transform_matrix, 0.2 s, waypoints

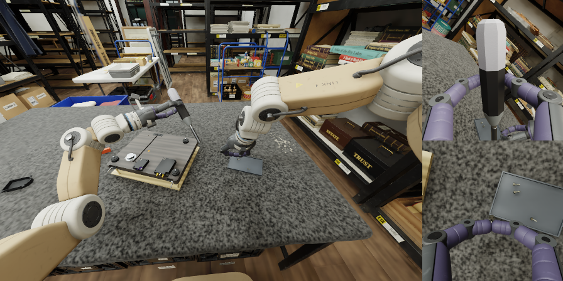R 514 -125 845, 37 8 -92, -10 -99 -12, 0, tips 0 -8 130, 0 5 130. L 624 80 1012, 58 -82 1, -56 -39 73, 25, tips 0 21 145, 0 -21 146. Base. Head -4 39. Camera 123 -6 1251, 77 -6 -63, -8 -100 0
right matrix: 0.922 -0.099 0.374 0.514 -0.138 -0.987 0.078 -0.125 0.362 -0.123 -0.924 0.845; gripper: 0.000; thumb: 0.000 -0.008 0.130; index: 0.000 0.005 0.130
left matrix: 0.596 -0.558 0.577 0.624 0.428 -0.388 -0.817 0.080 0.679 0.734 0.007 1.012; gripper: 0.025; thumb: 0.000 0.021 0.145; index: 0.000 -0.021 0.146
base: 0.000 0.000 0.000
head: -0.076 0.682

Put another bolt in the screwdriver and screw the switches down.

right matrix: 0.898 0.076 0.434 0.514 0.017 -0.990 0.139 -0.101 0.441 -0.117 -0.890 0.855; thumb: 0.000 -0.006 0.128; index: 0.000 0.002 0.128
left matrix: 0.597 -0.558 0.577 0.624 0.428 -0.386 -0.817 0.081 0.679 0.734 0.009 1.012; gripper: 0.010; thumb: 0.000 -0.008 0.132; index: 0.000 0.024 0.117
head: -0.079 0.683
